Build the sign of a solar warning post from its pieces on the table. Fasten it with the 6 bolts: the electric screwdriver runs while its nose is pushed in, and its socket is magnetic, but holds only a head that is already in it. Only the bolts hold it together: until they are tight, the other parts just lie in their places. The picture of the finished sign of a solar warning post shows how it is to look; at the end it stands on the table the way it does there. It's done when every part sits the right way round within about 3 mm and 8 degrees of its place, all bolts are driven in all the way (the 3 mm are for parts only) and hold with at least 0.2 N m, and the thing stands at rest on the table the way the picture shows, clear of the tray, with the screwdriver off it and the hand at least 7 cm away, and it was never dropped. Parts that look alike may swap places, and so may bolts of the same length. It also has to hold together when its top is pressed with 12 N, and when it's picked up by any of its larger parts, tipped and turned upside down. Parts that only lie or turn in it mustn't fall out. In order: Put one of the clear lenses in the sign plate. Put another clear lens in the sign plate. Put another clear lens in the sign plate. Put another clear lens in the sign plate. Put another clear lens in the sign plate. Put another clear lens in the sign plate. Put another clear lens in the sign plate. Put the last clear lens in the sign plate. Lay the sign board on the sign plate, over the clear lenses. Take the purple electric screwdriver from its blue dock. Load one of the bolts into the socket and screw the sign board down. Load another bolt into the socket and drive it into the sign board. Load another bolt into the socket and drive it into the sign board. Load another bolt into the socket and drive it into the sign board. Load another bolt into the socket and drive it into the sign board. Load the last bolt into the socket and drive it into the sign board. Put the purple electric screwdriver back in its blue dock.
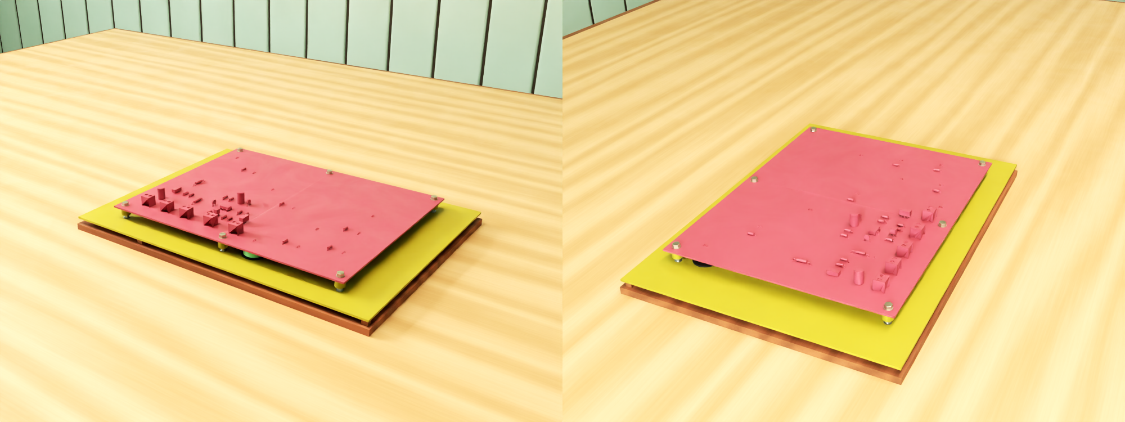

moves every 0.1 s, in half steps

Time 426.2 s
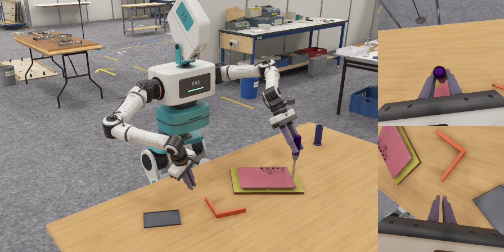C522 R498712596522592532436539434009e418645612 L615679611540582458428500431032e597614713

R448510450491544534500 L507526492
R448510450490546532500 L499512498
R452508449489546531500
R453508450488544529500
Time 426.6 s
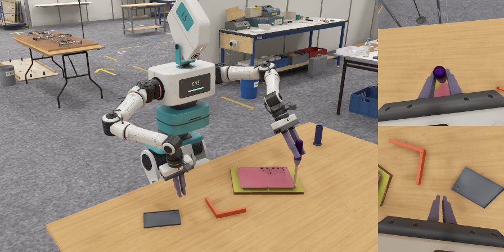C522 R486714585508598520410516460009e418642611 L616683610540581458428500431032e597617712

R458512459489538526500
R471518470492526518500
R482520483494514510500
R492512493
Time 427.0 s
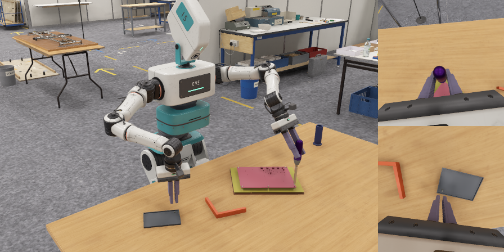C522 R479717578498599514402500480009e420642611 L616683609540581458428500431032e597617712

hold
R501500502500500500500
hold
hold
hold
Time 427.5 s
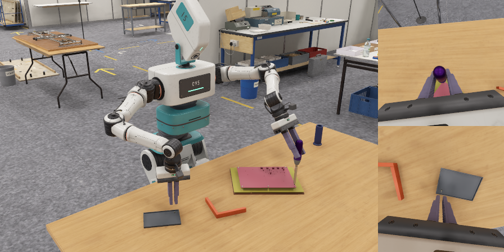C522 R479718578497599513402500481009e420642611 L616682609540581458428500431032e597617712

hold
hold
hold
hold
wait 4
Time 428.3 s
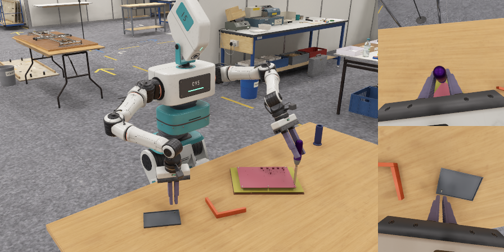C522 R479717578497599513402500481009e420642611 L616682609540581458428500431032e597617712

hold
hold
hold
hold
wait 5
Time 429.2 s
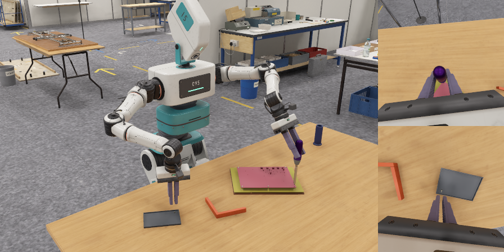C522 R479717578497599513402500481009e420642611 L616682609540581458428500431032e597617712

hold
hold
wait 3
R501502497499500498505 L500500500
R502508495495500496500 L500504500
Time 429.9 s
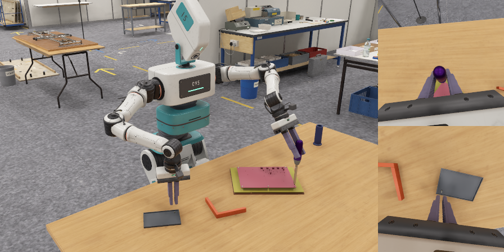C522 R479718577498599513402501481009e419643611 L616683609540581458428500431032e597617712

R502516492491500491500 L500506500
R503520489489498488500 L500504500
R502524487489498488505 L500502500
R502526490491498487500 L500502500
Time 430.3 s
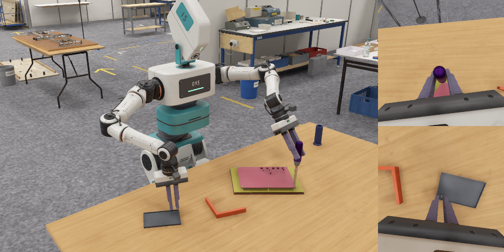C522 R480723575507600505402507479014e415643613 L616684609540581458428500431032e597617712

R501526493493500490497
R500520496495500496500 L502500499
R500514500
L500500500
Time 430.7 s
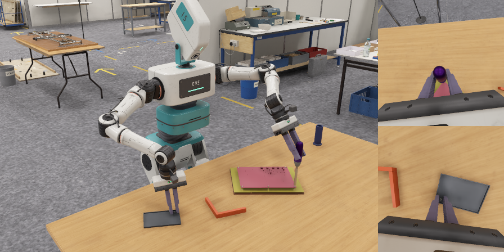C522 R480727574510600502403510479014e413645614 L617684609540581458428500431032e597618711

R500502500 L498502501
hold
R500500500500500500507 L498504501
hold
R500500500500500500489
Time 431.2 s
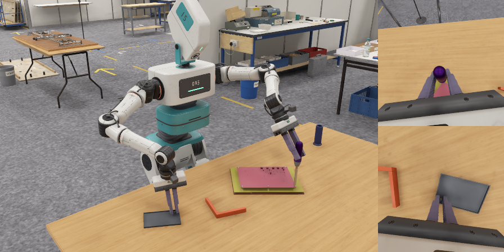C522 R480727574510600502403510479011e413645614 L616684609541581458428501431032e597618711

hold
hold
hold
hold
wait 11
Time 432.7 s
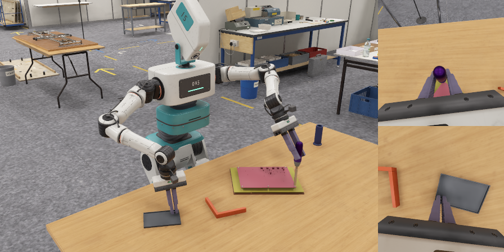C522 R480727574510600502403510479006e413645614 L616684609541581458428501431032e597618711

R499498489 L500502500
R497494477 L500500500
R497496477
R495502482
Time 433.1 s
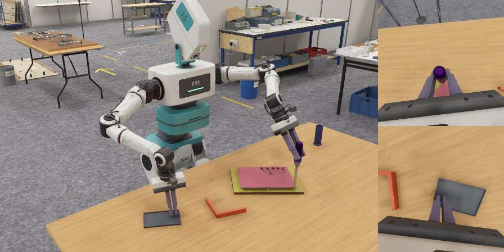C522 R479726570510599502403510479006e414645613 L616684609541581458428500431032e597618711

R497504490
R501502497499500498515 L499502498
R500502500500500500505
L501502497
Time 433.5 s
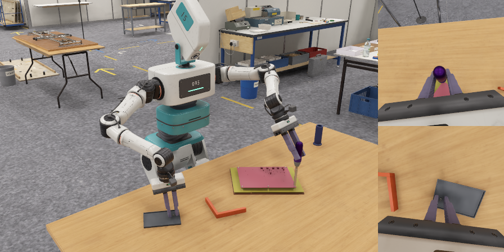C522 R479727570510599502403510479021e414645613 L616684609541581458428501431032e597618711

L504502498
L504502500
L505502502
L504502503
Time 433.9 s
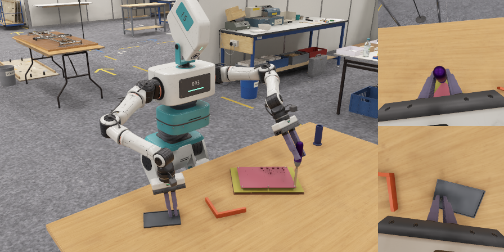C522 R479727570510599502403510479011e415645613 L617685609540582458428500431032e597618711

R501498502501500502500 L504502503
R500498504503500505500 L502502504
R498498505506500506500 L499502503
R499500507506500508500 L496502500
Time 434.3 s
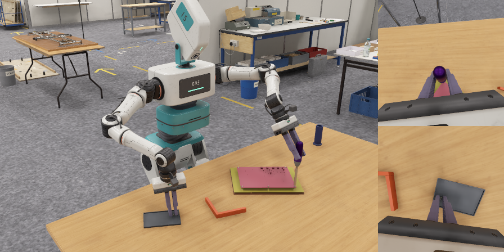C522 R479726570506600505403507479011e416645612 L617684610540581458428500431032e597618712

R499500507506500508500 L495502498
R499500507505500509500 L495502496
R498500505504500507500 L497502495
R498502505506498506500 L502498495
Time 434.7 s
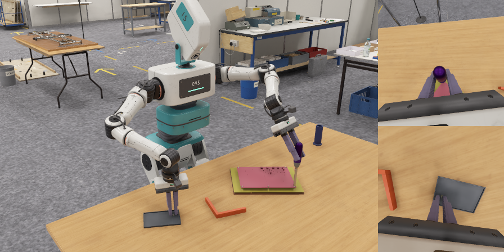C522 R479727572500600509402502479011e420646611 L616685609541582459428501431032e596618711

R497502506506498506500 L505494497
R498504505503500505500 L506496499
R499504503 L505498502
R500502500501500502489 L505498504
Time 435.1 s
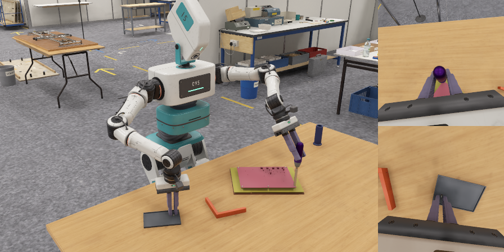C522 R478727573497599511402500478011e422646611 L617685609539582458428500431032e597618711

L503496505496498497500
L501498506
L498500501
L498500496
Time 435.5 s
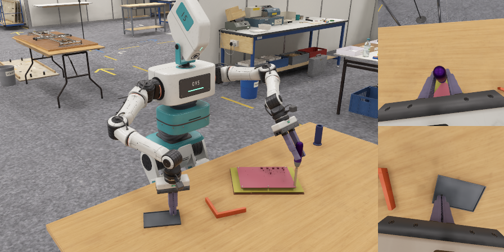C522 R478727573497599512402499478002e423646610 L617685610540581458428499430032e598618712

hold
hold
hold
hold
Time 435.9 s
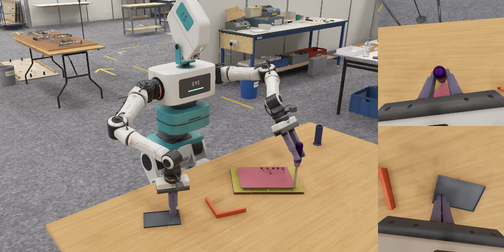C522 R478727573497599512402500478002e423646610 L617685609540581458428500430032e597618712

hold
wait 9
R500490500 L499500498
R500474500 L499502498
R509458509503492494500 L499504498
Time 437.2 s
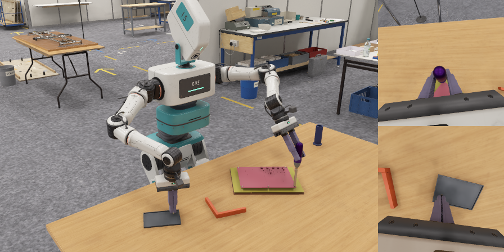C522 R479723573497599512403500478002e422645610 L616686609540581458428500430032e597618711

R525452525508478485500 L500504500
R536462537509466479500 L500508500
R542476544512458475500 L502512499
R545484546513456473500 L501514497
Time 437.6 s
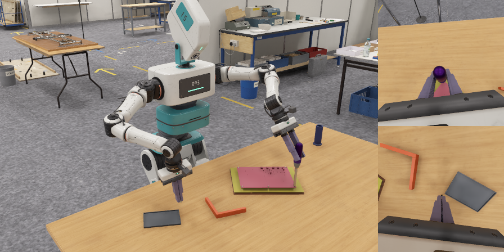C522 R487716581510597520414518453002e420644611 L616686609540581458428500430032e597619711

R544486549512458471500
R543486547511458469500e493500504
R543486547508458468500
R546484548505460468500
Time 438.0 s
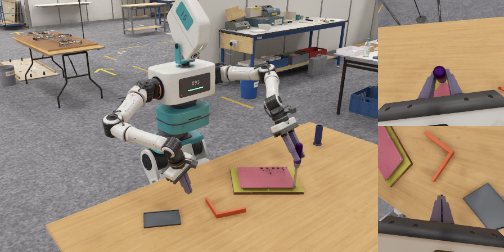C522 R496712592524592532440540430002e419644612 L616686609541581458428500430032e597618711

R545484546504460466500 L502512499
R543484547503460464500
R543482547502462462500
R542480545500464462500
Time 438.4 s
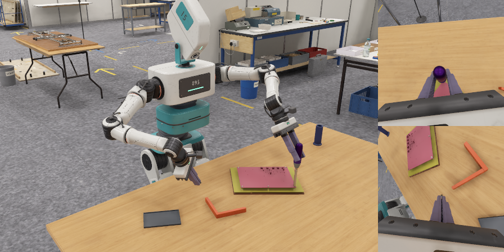C522 R506708603537583542477552418002e418647612 L616686609540581458428500430032e597618711

R544480544498464462500 L503512496
R544482544497466461500
R545482546496468459500
R545482546493470458500 L502510499
